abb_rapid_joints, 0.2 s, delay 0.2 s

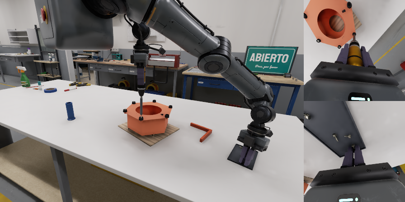R joints 61 27 -117 16 -66 29 -86, 460 -495 778, -26 2 -97, -11 -99 0, 9. L joints 122 -14 -110 120 -50 14 -1, 231 -86 1071, 0 0 -100, -71 -71 0, 35. Torso joints 519. Base. Camera -178 -644 1221, 61 72 -33, 77 -64 2
T_ROB_R: MoveAbsJ [61.0,27.0,-117.0,15.9,-66.4,28.7,-86.0], vmax, fine, tool0;
T_ROB_R: g_MoveTo 9.3;
T_ROB_L: MoveAbsJ [122.4,-14.2,-110.2,120.5,-50.2,13.8,-1.1], vmax, fine, tool0;
T_ROB_L: g_MoveTo 35.5;
Set_torso [518.7];
Set_base [0.0,0.0,0.0];

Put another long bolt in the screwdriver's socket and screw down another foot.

T_ROB_R: MoveAbsJ [61.0,27.0,-116.9,16.0,-66.4,28.7,-86.1], vmax, fine, tool0;
T_ROB_R: g_MoveTo 0.2;
T_ROB_L: MoveAbsJ [122.5,-14.2,-110.1,120.5,-50.3,13.9,-1.1], vmax, fine, tool0;
T_ROB_L: g_MoveTo 0.0;
Set_base [0.1,-0.1,0.0];
